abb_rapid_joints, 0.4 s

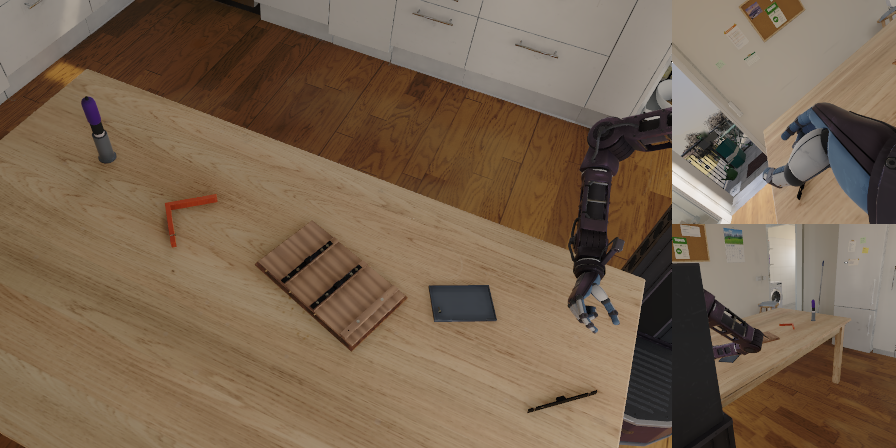R joints -17 48 -10 98 52 15 74, 461 -289 152, 66 73 -14, 75 -66 5, 28, tips 12 11 105, 12 66 105, 5 37 62, -8 33 56, -18 33 51. Torso joints 726. Base. Camera 1259 -581 1208, -57 -23 -79, -43 90 6
MoveAbsJ [-17.4,48.1,-10.0,97.6,52.1,14.8,74.3], vmax, fine, tool0;
g_MoveTo 28.0;
Set_thumb [12.5,10.8,104.6];
Set_index [12.4,66.0,105.2];
Set_middle [4.9,36.8,62.3];
Set_ring [-8.4,33.4,55.7];
Set_little [-17.7,32.7,50.6];
Set_torso [726.3];
Set_base [0.0,0.0,0.0];

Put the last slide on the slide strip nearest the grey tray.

MoveAbsJ [6.5,52.7,-24.3,88.6,47.5,-16.9,73.9], vmax, fine, tool0;
g_MoveTo 0.0;
Set_thumb [15.6,49.3,92.5];
Set_index [16.8,30.8,92.1];
Set_middle [4.9,36.7,59.2];
Set_ring [-8.4,33.4,52.7];
Set_little [-17.7,32.7,48.6];
Set_base [-0.1,-0.1,0.0];
